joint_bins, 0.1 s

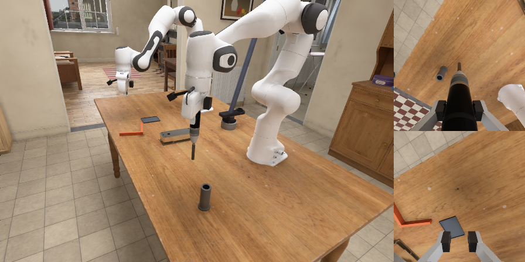R joints -10 7 6 137 -1 36 22, 561 -390 170, 1 0 -100, -42 -91 0, 24. L joints 4 -17 -9 140 -3 57 -50, 499 397 311, 0 0 -100, -74 -67 0, 37. Camera 879 1028 630, -47 -76 -45, -87 50 6

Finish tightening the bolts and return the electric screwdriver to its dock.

128 128 128 128 128 128 128 77 123 130 123 124 127 129 127 86
